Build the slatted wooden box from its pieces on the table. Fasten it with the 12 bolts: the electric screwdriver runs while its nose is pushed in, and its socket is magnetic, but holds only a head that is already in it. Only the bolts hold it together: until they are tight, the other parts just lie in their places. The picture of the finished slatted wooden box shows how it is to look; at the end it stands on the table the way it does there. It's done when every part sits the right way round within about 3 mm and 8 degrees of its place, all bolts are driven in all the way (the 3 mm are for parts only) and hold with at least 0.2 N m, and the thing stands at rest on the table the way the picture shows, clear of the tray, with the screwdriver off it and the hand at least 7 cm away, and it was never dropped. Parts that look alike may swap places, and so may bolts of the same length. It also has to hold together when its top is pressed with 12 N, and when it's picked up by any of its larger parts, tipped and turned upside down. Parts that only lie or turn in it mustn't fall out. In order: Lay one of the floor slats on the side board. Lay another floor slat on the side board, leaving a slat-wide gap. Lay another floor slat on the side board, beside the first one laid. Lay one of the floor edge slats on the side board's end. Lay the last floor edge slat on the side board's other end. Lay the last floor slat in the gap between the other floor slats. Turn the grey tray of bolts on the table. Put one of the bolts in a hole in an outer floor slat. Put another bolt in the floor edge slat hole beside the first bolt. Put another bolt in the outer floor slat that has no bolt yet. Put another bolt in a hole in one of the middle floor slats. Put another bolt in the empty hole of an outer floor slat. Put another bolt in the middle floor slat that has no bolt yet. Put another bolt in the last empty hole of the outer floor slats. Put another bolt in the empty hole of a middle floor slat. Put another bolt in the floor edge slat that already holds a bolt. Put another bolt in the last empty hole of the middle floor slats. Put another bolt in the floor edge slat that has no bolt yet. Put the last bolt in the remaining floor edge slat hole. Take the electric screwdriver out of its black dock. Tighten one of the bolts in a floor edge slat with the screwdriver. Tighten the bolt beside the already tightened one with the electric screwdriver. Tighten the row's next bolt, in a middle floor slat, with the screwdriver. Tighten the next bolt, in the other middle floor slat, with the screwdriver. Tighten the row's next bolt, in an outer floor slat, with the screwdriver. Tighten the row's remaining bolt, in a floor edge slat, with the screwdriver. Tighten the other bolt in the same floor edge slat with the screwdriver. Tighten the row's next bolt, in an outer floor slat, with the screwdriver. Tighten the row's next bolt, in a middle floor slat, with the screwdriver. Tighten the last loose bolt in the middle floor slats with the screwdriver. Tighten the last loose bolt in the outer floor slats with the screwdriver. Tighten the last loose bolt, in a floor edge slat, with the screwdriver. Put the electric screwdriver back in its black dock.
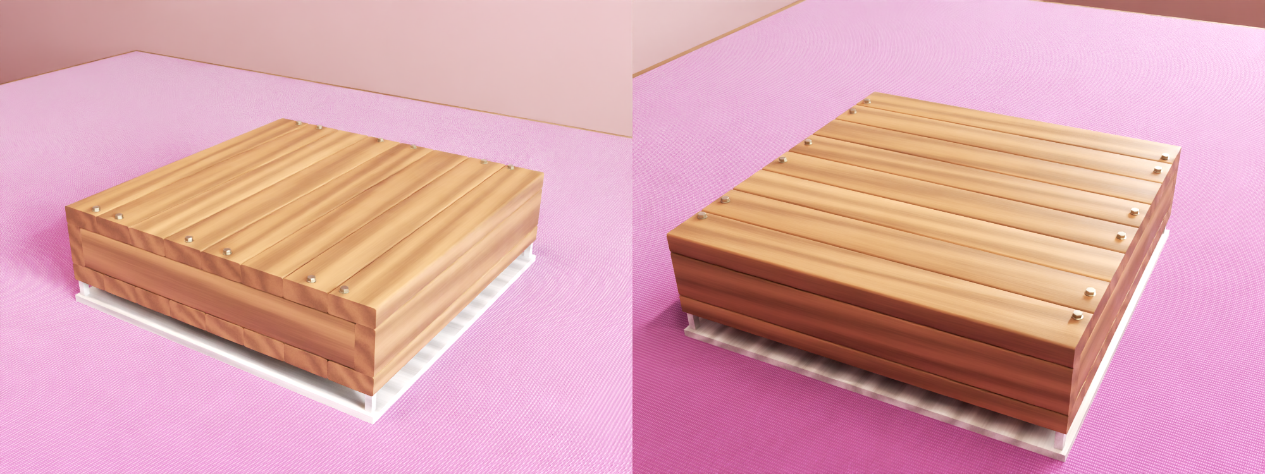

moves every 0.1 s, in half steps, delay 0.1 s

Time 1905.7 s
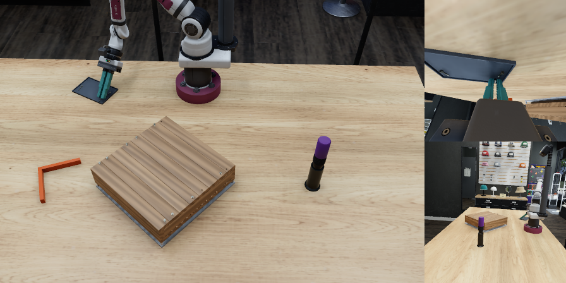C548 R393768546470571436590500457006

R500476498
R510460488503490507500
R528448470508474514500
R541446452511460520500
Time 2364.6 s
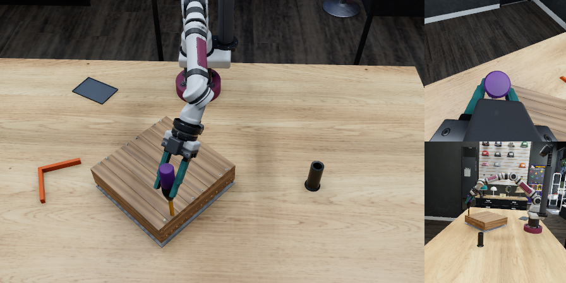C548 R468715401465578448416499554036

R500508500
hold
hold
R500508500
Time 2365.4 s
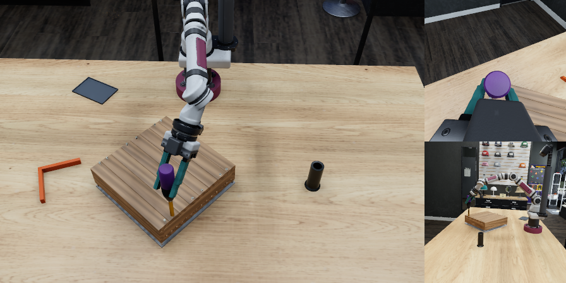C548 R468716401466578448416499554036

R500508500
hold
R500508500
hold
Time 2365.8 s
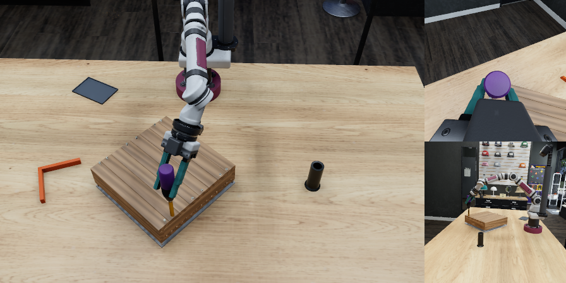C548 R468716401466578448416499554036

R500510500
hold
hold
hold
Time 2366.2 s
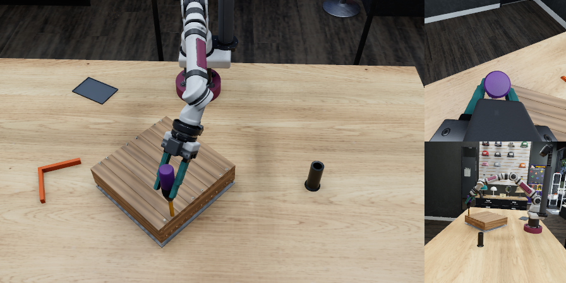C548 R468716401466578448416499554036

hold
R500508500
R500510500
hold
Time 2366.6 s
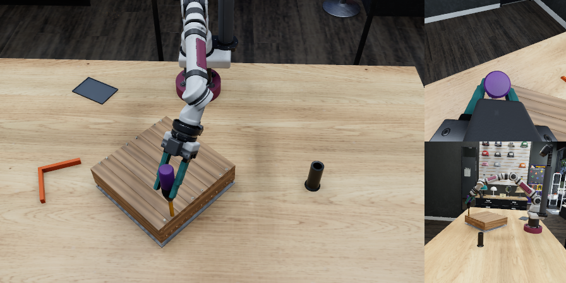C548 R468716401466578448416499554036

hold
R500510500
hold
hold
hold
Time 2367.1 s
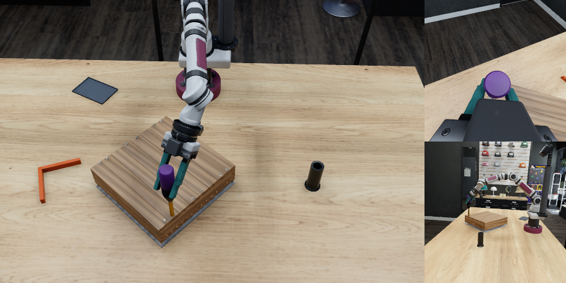C548 R468716401466578448416499554036

hold
hold
hold
hold
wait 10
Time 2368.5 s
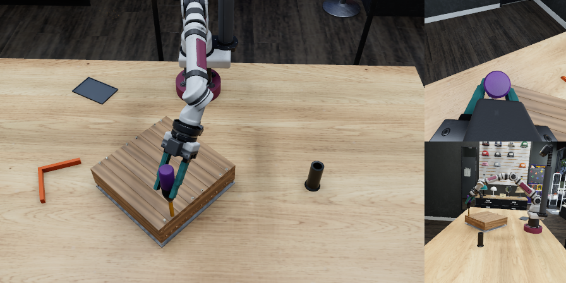C548 R468716401466578448416499554036

hold
hold
hold
hold
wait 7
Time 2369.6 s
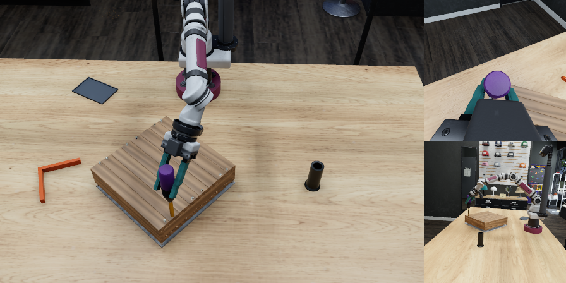C548 R468716401466578448416500554036

hold
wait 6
R500500500
R500486500
R492476490
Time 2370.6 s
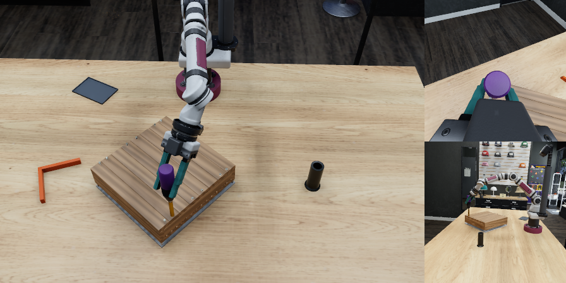C548 R468715401466578448416499554036

R479466478
R476478475
R481494480
R490500490
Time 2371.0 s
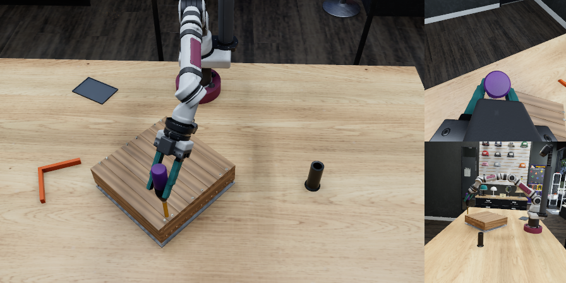C548 R464711397466579448416500555036

hold
R500498500
hold
R500498500
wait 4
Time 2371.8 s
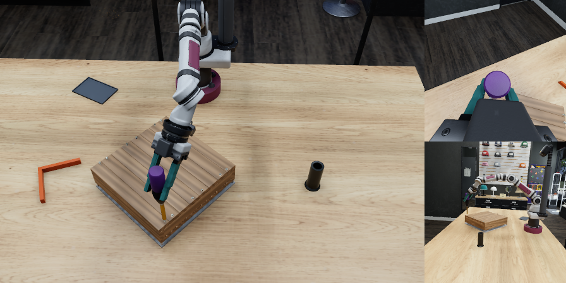C548 R463711396466578448416500554036

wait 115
R500502500
R500506500
R500506500
R500506500
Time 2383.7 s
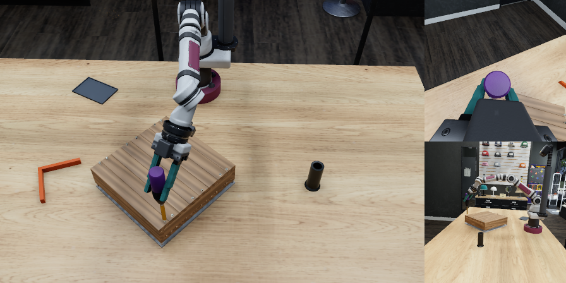C548 R463712396466578448416500555036

R500506502
R500504502
R500506502
R500508500
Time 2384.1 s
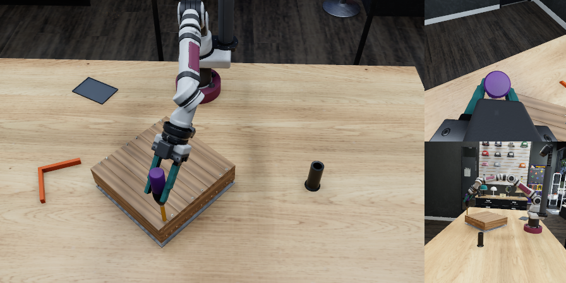C548 R463713396466578448416500554036

R500510500
R500510500
R500510500
R500510500
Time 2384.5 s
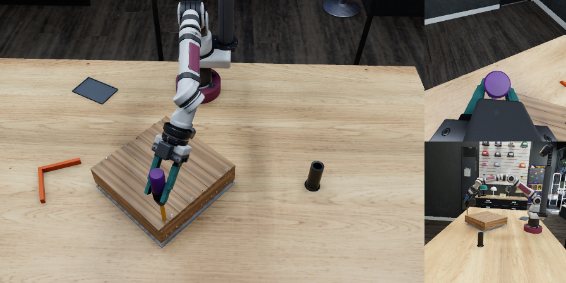C548 R463714396466578448416500554036

hold
hold
hold
R500508500
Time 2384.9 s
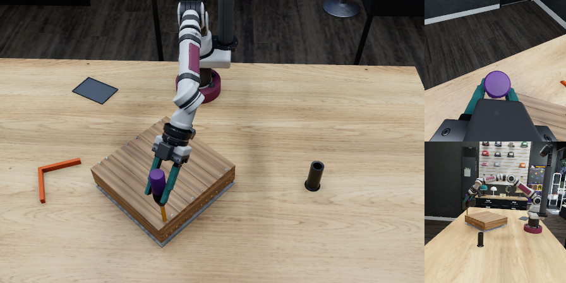C548 R463714396466578448416500554036

hold
hold
hold
hold
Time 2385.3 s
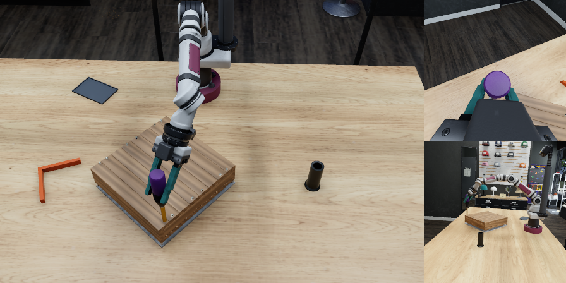C548 R463715396466578448416500554036

hold
R500508502
hold
R500508500
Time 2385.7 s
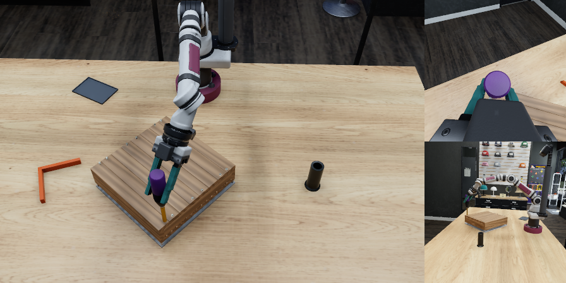C548 R463715396466578448416500554036

hold
hold
hold
R500508500
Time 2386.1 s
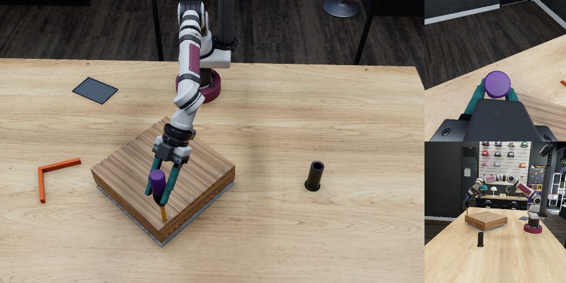C548 R463715396466578448416500554036

hold
hold
hold
R500508502
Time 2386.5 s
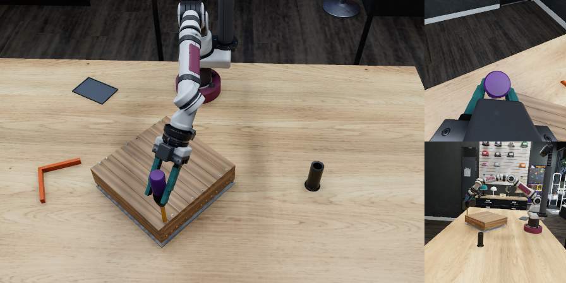C548 R463715396466578448416500554036

hold
R500508500
hold
hold
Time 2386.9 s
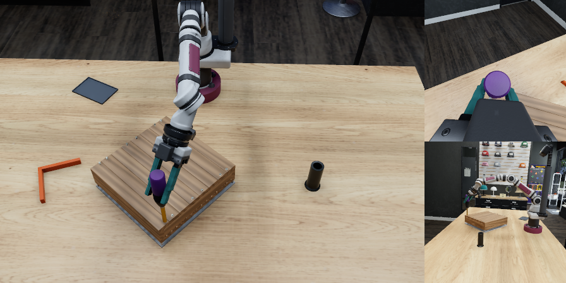C548 R463715396466578448416500554036

R500508500
hold
hold
R500508500
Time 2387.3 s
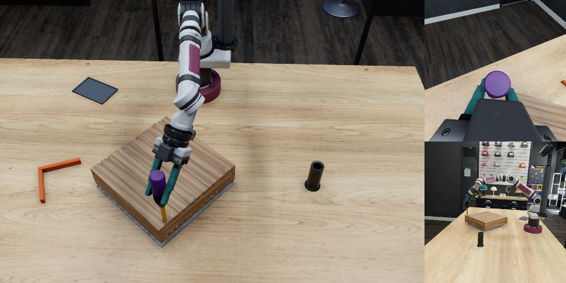C548 R463716396466578448416500554036

hold
R500508500
hold
R500508500
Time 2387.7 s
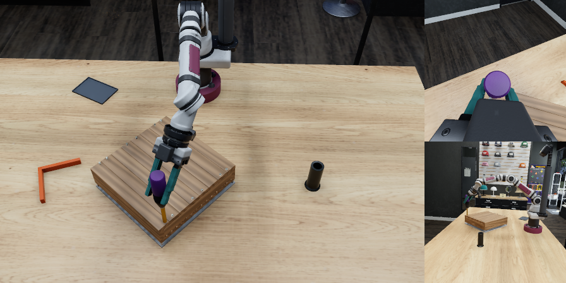C548 R463716396466578448416500554036

hold
R500510500
hold
hold
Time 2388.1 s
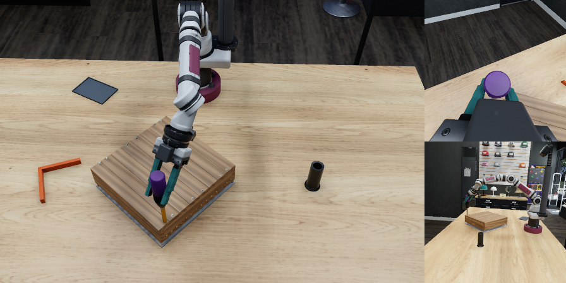C548 R463716396466578448416500554036

hold
hold
R500508502
hold
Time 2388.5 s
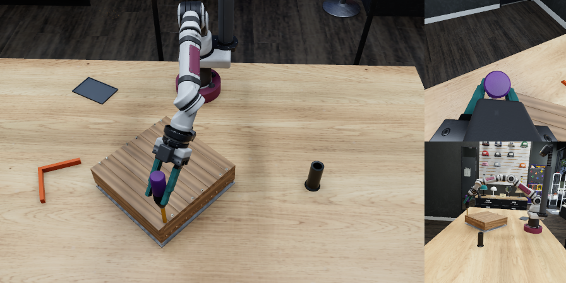C548 R463716396466578448416500554036

R500510500
R500510500
hold
hold
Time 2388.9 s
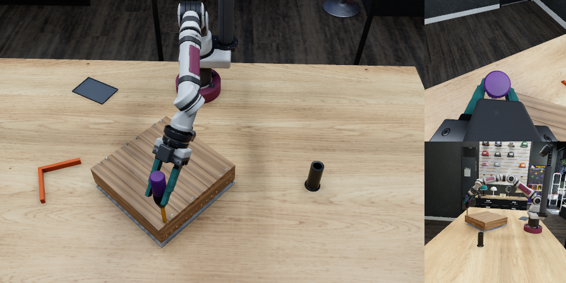C548 R463716396466578448416500554036

R500510500
hold
hold
R500512502
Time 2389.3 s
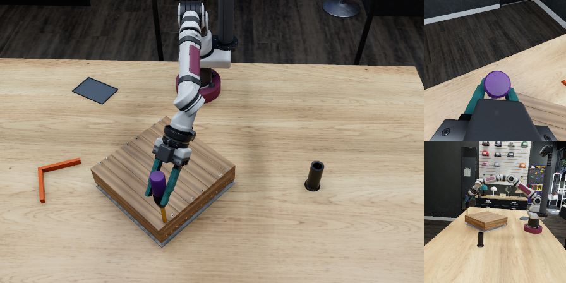C548 R463716396466578448416500554036

hold
R500512500
hold
hold
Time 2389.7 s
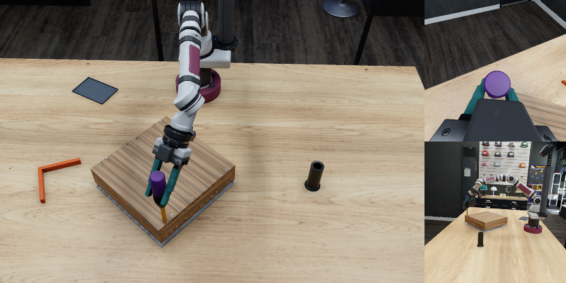C548 R463716396466578448416500554036

hold
hold
hold
hold
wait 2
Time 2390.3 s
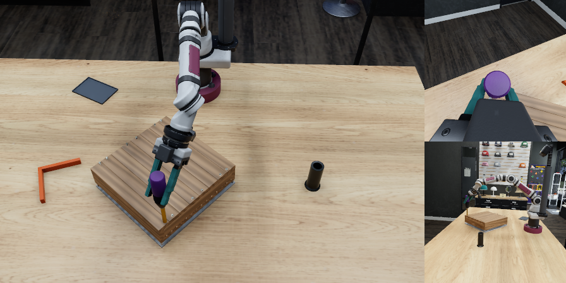C548 R463716396466578447416500554036

hold
hold
hold
hold
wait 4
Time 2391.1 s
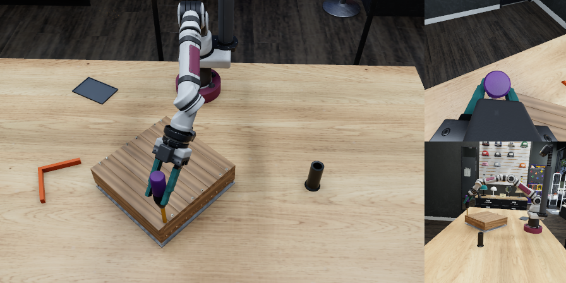C548 R463716396466578447416500554036

hold
hold
hold
hold
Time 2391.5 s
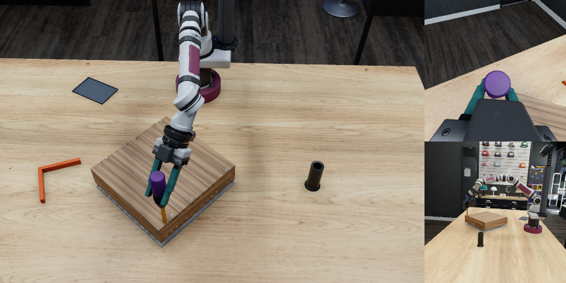C548 R463716396466578447416500554036

hold
hold
hold
hold
hold
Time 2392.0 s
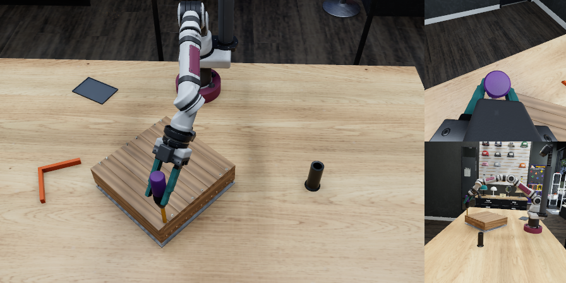C548 R463716396466578447416500554036

hold
hold
hold
hold
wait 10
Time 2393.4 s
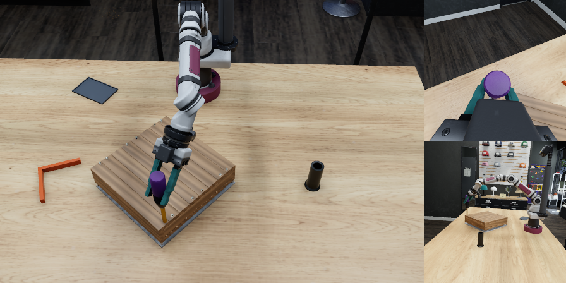C548 R463716396466578447416500554036

hold
hold
hold
hold
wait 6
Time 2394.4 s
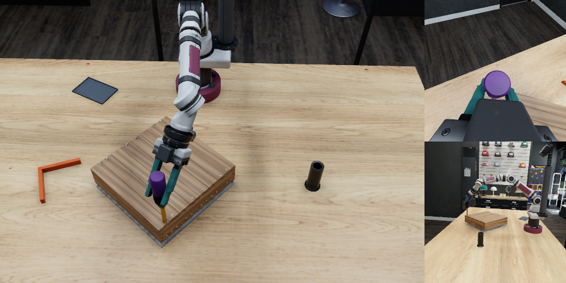C548 R463716396466578447416500554036

hold
hold
hold
hold
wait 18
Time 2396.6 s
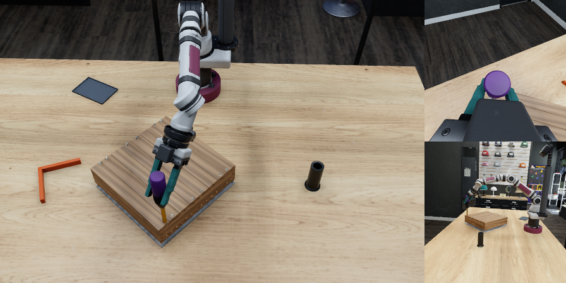C548 R463716396466578447416500554036

hold
hold
hold
hold
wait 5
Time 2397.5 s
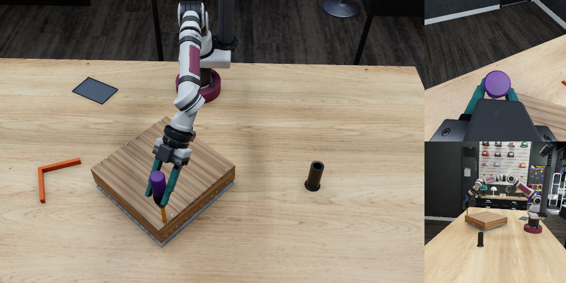C548 R463716396466578447416500554036

hold
hold
hold
hold
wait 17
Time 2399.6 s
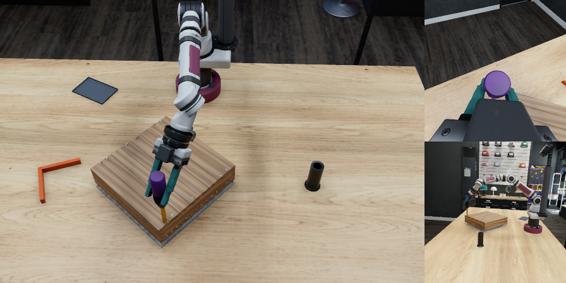C548 R463716396466578447416500554036

hold
hold
hold
hold
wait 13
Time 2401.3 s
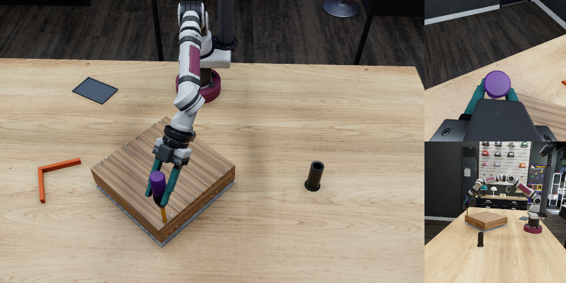C548 R463716396466578447416500554036

hold
hold
hold
hold
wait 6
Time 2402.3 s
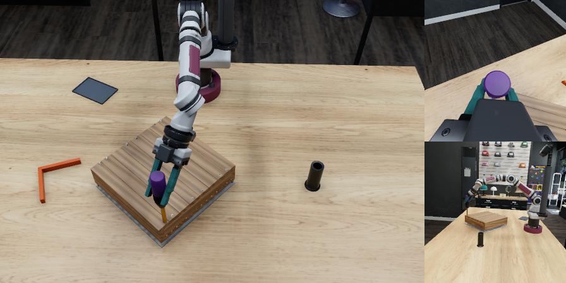C548 R463716396466578447416500554036

hold
R500502502
R500486502
R488466512502504498500
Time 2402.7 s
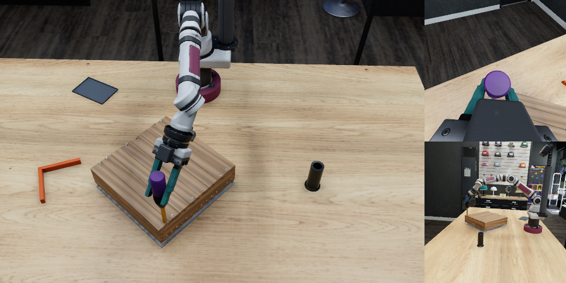C548 R463716396466578447416500554036

R469446527502512498500
R449444546502522498500
R433456559502528500500
R425468568502532500500
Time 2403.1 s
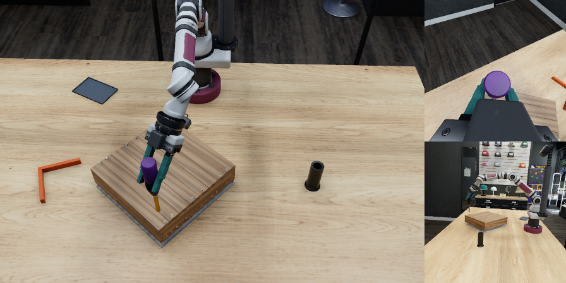C548 R457707401463579451421500561036

R420476573502534500500
R419482579502536500500
R419488579502536500500
R419492579502534500500
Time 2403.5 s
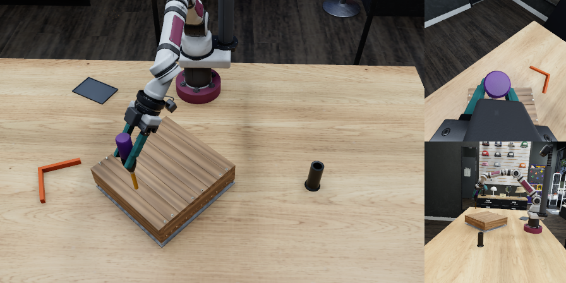C548 R440702417452579462438500578036

R419496581502534500500
R421504581502536502500
R423512580500536502500
R430520575499532504500
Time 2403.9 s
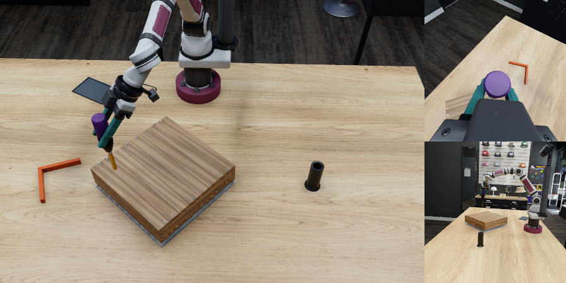C548 R423702434444579475459500591036

R440532567501528504500
R457534547502520502500
R477532524500510500500
R492522511500504500500
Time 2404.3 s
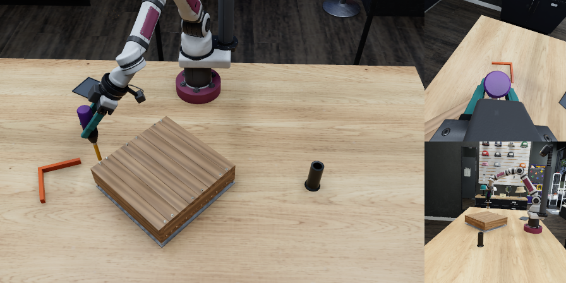C548 R410709447439578486477500597036

hold
hold
hold
hold
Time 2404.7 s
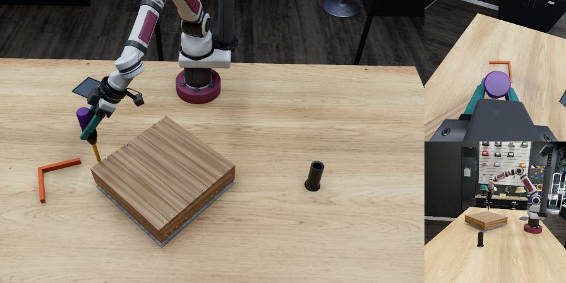C548 R409712448439578487479500598036

R500498500
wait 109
R500502500
R500506500
R500506500
R500506500
